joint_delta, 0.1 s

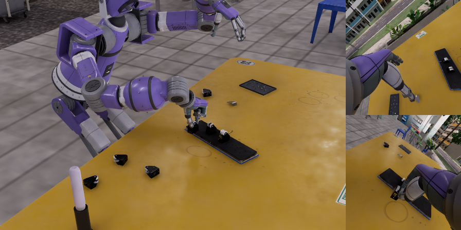R joints 104 42 -59 71 107 -81 -58, 590 -174 100, -4 9 -100, 14 99 8, 7, tips 15 31 125, 16 59 126, 7 45 63, -10 43 56. L joints 125 25 -45 95 56 -115 49, 572 108 341, 0 0 -100, -100 0 0, 96, tips 15 12 123, 21 -106 124, 4 -106 125, -13 -107 122. Torso joints 304. Base. Camera 1310 -1400 905, -49 73 -48, 84 54 -3

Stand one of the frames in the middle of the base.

R531439494463467523570493t501510497i502491497m500499500r500500500 L499500500500500500500500
